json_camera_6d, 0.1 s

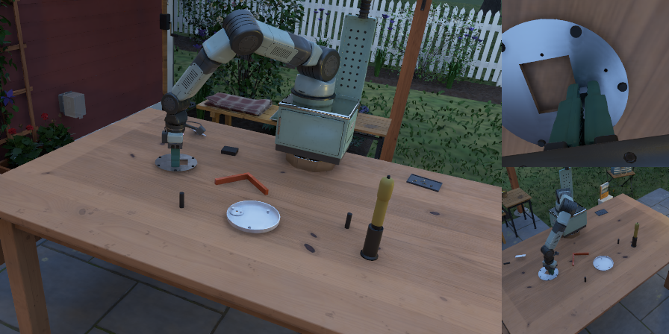R -266 -16 1516, -8 90 43, 11 44 -89, 8. Camera 696, 8 -90 -44
{"arm": {"position": [-0.266, -0.016, 1.516], "rotation": [0.990, 0.025, 0.137, 0.112, 0.440, -0.891], "gripper": 0.008}}

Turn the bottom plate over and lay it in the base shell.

{"arm": {"position": [-0.266, -0.026, 1.511], "rotation": [0.990, 0.025, 0.137, 0.112, 0.444, -0.889], "gripper": 0.000}}
